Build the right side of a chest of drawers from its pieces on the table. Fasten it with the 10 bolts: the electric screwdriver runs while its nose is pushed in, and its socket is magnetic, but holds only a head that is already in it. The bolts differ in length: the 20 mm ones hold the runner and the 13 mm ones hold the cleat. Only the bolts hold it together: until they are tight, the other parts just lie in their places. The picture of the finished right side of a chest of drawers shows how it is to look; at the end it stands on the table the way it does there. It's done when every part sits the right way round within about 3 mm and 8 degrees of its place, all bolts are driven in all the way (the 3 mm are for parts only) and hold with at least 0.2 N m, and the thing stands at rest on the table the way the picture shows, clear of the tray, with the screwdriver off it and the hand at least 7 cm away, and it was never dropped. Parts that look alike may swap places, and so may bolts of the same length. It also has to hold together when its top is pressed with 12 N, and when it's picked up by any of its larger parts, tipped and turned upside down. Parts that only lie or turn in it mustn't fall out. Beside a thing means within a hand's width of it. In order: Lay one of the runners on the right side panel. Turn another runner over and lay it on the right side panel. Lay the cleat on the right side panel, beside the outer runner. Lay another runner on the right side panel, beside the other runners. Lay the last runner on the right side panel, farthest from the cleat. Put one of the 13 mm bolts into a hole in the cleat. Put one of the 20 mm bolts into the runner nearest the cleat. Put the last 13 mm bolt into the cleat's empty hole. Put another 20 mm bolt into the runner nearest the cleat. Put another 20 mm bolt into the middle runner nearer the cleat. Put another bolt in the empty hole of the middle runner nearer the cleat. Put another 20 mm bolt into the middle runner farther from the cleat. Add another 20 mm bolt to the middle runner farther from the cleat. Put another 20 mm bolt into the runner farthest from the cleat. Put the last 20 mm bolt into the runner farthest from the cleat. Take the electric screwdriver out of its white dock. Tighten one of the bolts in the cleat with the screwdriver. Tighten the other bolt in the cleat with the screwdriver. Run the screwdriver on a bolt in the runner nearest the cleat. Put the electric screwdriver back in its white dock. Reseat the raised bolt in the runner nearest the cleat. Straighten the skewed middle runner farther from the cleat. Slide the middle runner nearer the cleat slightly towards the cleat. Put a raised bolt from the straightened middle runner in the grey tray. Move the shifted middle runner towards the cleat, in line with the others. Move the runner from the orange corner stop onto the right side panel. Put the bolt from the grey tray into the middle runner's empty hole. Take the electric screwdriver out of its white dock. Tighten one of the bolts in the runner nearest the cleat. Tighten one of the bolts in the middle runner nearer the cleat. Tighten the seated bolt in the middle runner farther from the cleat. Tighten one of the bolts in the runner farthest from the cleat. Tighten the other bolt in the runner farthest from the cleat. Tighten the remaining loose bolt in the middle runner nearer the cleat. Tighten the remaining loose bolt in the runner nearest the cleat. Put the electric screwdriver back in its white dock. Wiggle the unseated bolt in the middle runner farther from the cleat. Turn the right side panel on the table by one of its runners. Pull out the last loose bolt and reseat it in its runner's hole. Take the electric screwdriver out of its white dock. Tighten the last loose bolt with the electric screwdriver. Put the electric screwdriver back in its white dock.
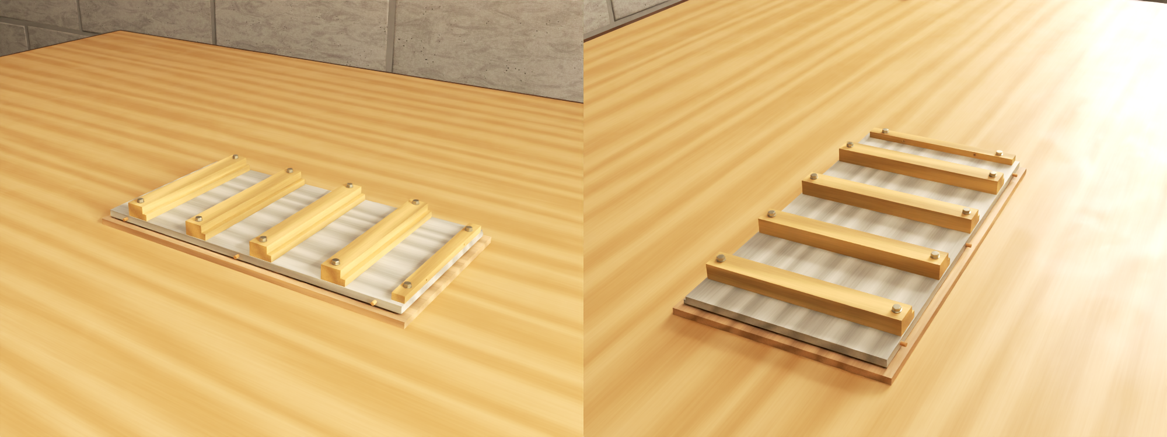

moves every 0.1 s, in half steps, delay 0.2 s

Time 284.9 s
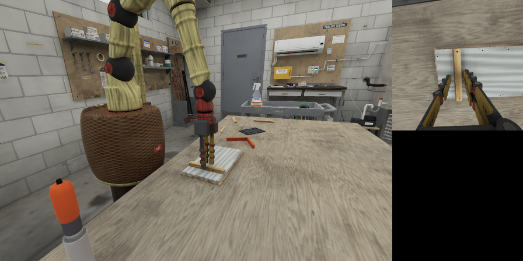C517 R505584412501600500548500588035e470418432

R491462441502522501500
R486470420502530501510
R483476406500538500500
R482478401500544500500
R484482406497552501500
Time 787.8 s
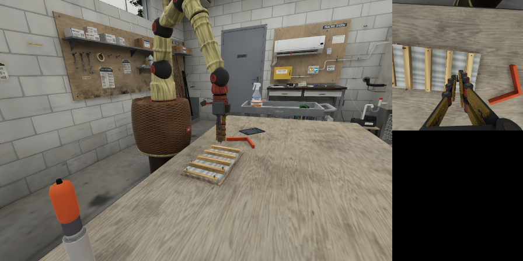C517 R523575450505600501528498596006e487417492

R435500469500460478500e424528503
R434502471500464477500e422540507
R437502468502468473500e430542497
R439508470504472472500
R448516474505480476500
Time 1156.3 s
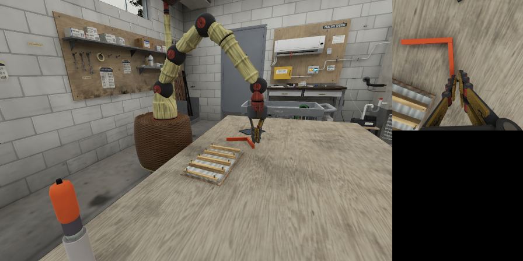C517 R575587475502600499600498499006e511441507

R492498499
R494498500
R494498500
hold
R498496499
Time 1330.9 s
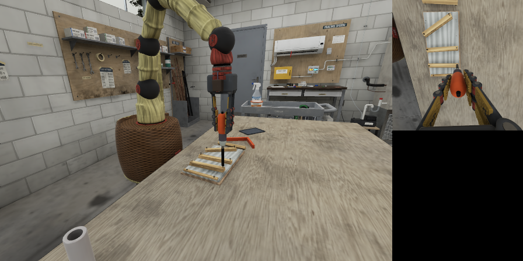C517 R521548404502600499588498452034e462420470

R499498504
R499498504
R499498504
R499498504
R499498504499500502500
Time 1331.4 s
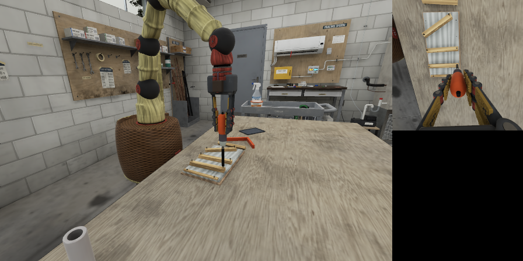C517 R521548405502600499588498452034e462420469

R499498504
R499500504
hold
hold
R497498501
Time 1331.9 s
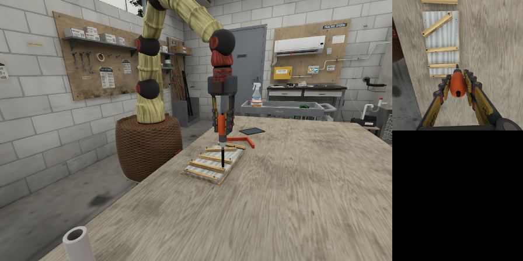C517 R521549405501600498588498452034e462420469

hold
hold
R499498504
hold
hold
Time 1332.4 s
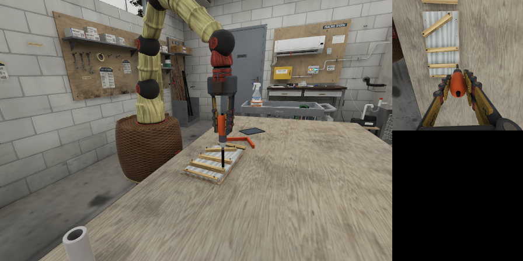C517 R521549405502600499588498452034e462420469

hold
hold
hold
hold
hold
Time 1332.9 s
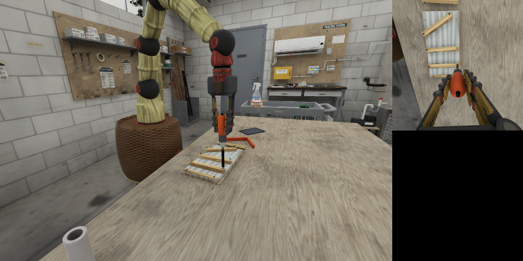C517 R521549405501600498588498452034e462420469

hold
hold
hold
hold
hold
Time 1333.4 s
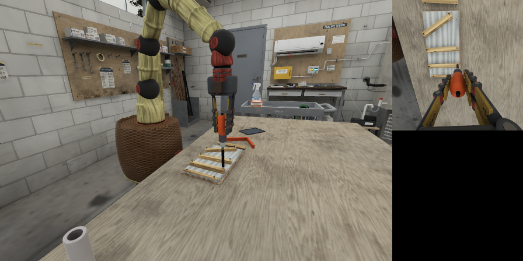C517 R521549405501600498588498452034e462420469

hold
hold
hold
hold
hold
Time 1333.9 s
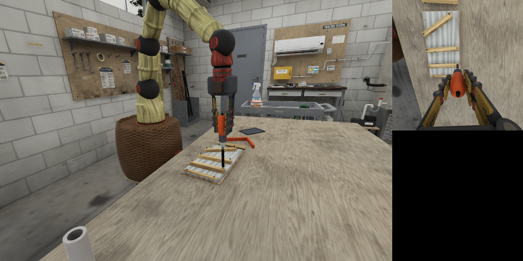C517 R521549405501600498588498452034e462420469

hold
hold
hold
hold
hold
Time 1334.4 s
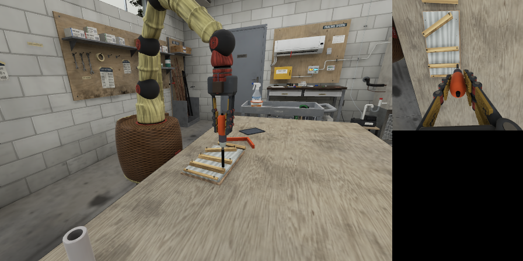C517 R521549405501600498588498452034e462420469

hold
hold
hold
hold
hold
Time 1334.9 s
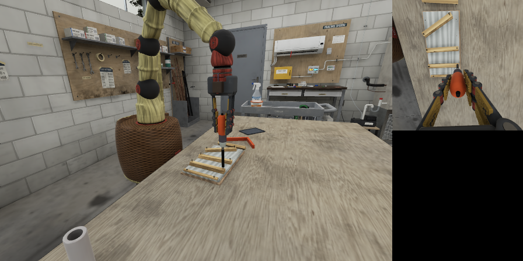C517 R521549405501600498588498452034e462420469

hold
hold
hold
hold
hold
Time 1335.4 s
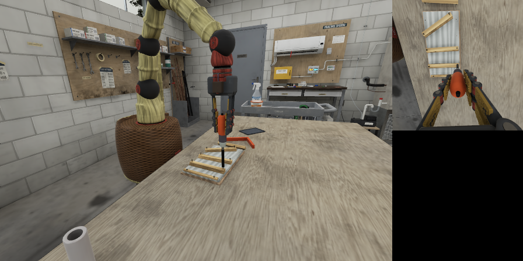C517 R521549405501600498588498452034e462420469

hold
hold
hold
hold
hold
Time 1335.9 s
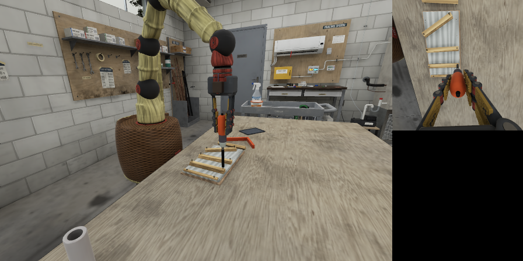C517 R521549405501600499588498452034e462420469

hold
hold
hold
hold
hold
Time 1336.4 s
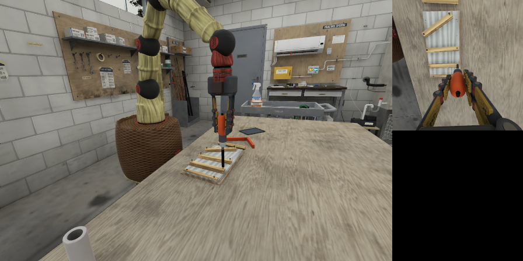C517 R521549405501600498588498452034e462420469

hold
hold
hold
hold
hold
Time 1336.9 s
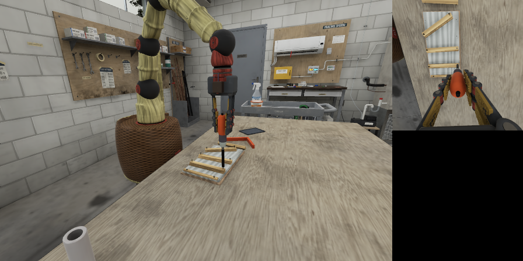C517 R521549405502600499588498452034e462420469

hold
hold
hold
hold
hold
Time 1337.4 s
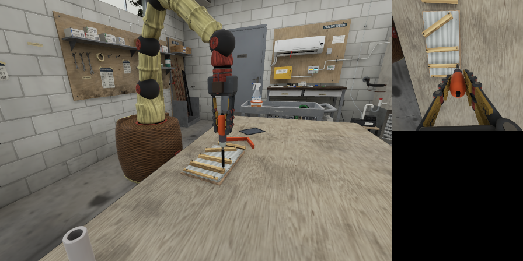C517 R521549405501600498588498452034e462420470

hold
hold
hold
hold
hold
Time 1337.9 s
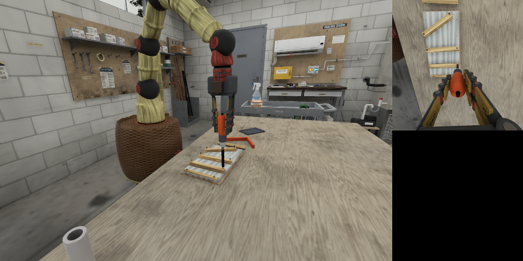C517 R521549405501600499588498452034e462420469

hold
hold
hold
hold
hold
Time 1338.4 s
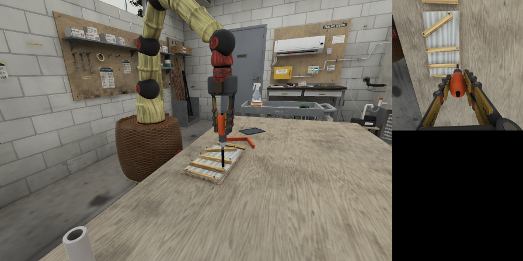C517 R521549405501600499588498452034e462420469

hold
hold
hold
hold
hold
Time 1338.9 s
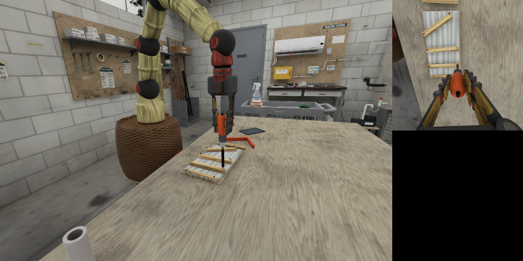C517 R521549405501600498588498452034e462420469

hold
hold
hold
hold
hold
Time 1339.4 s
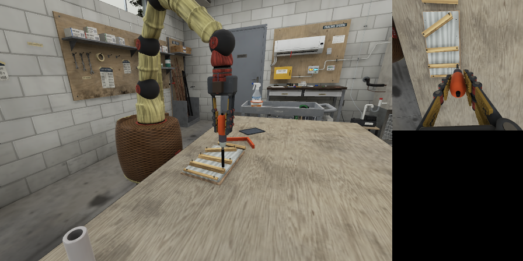C517 R521549405502600498588498452034e462420469

hold
hold
hold
hold
hold
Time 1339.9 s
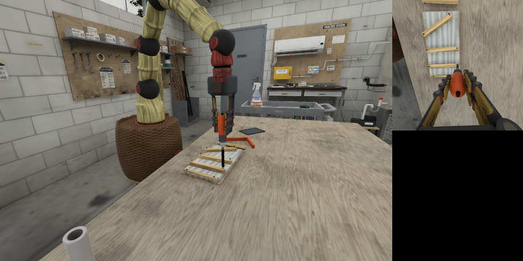C517 R521549405501600499588498452034e462420469

hold
hold
hold
hold
hold
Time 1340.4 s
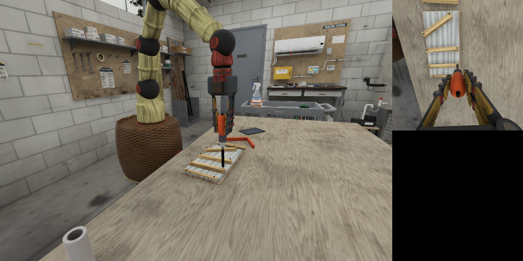C517 R521549405501600498588498452034e462420469

hold
hold
hold
hold
hold
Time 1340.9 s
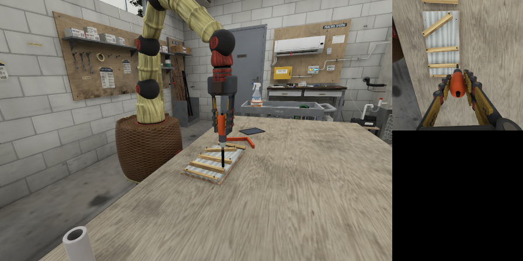C517 R521549405501600498588498452034e462420469

hold
hold
hold
hold
R499498502
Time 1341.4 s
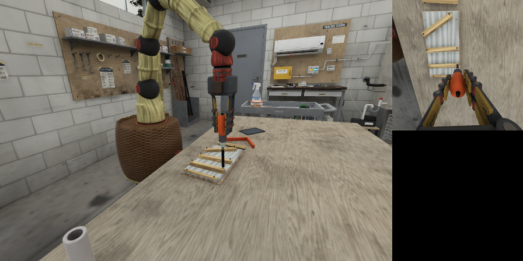C517 R521549405501600498588498452034e462420469

R499496502
hold
R500494500
R500492500
hold
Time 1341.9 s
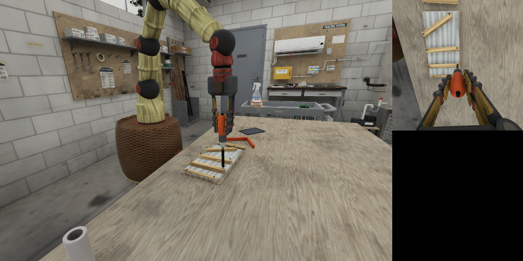C517 R521549405501600498588498452034e462420469

R499492502
R499490504
hold
R499490502499500497500
hold
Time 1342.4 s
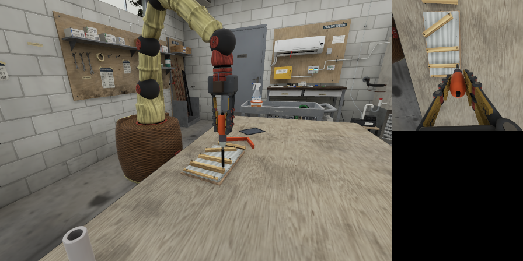C517 R521548405501600499588499452034e462420469

hold
hold
hold
hold
hold
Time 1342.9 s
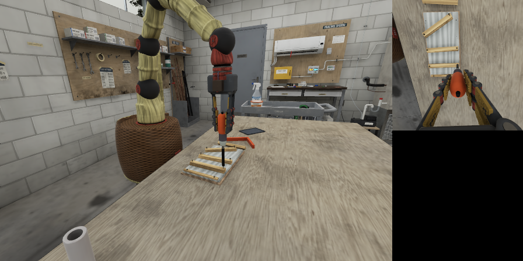C517 R521548405502600499588498452034e462420470

hold
hold
hold
hold
hold
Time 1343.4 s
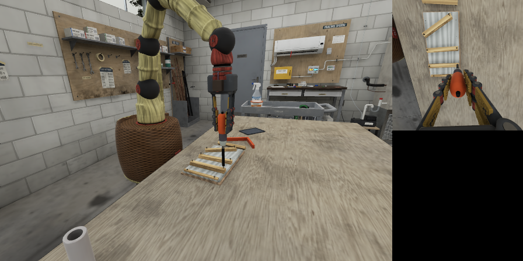C517 R521548405502600499588498452034e462420470

hold
hold
hold
hold
hold
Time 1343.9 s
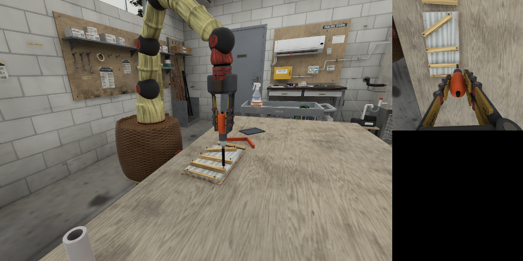C517 R521548405502600498588497452034e462420470

hold
hold
R499494504
hold
hold
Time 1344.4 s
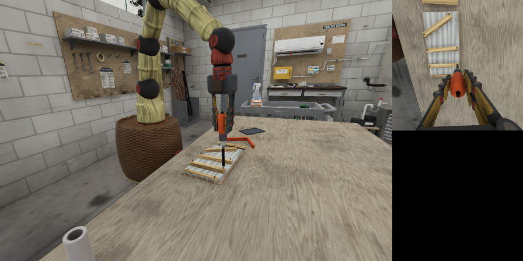C517 R521548405502600498588498452034e462420470

hold
hold
hold
hold
hold
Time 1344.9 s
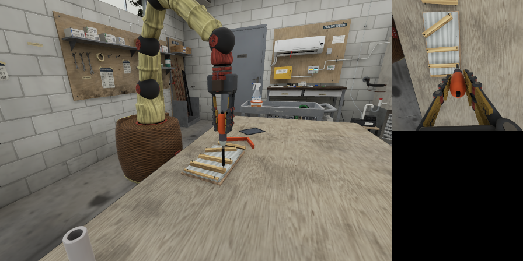C517 R521548405502600498588498452034e462420470

hold
hold
hold
hold
hold
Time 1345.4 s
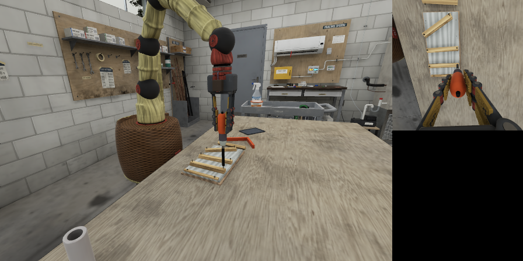C517 R521548405502600498588498452034e462420470

hold
hold
hold
hold
hold
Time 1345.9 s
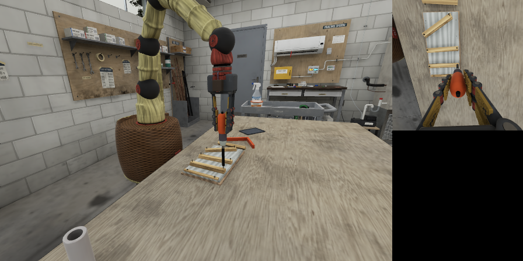C517 R521548405502600498588498452034e462420470

hold
hold
hold
hold
hold
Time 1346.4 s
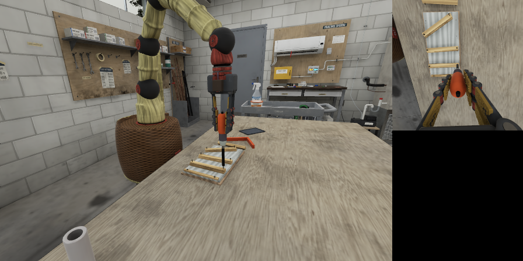C517 R521548405502600498588498452034e462420470

hold
hold
hold
hold
hold
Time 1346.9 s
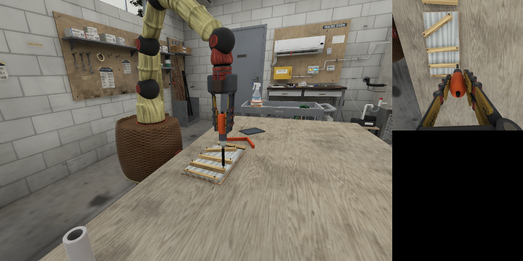C517 R521548405502600498588498452034e462420470

hold
hold
hold
hold
hold
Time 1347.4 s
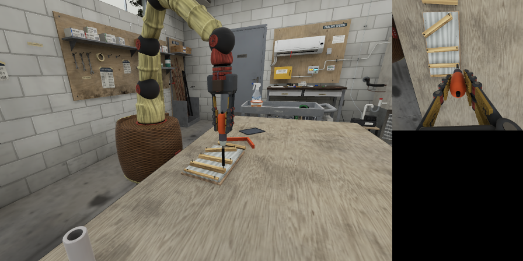C517 R521548405502600498588498452034e462420470

hold
hold
hold
hold
hold
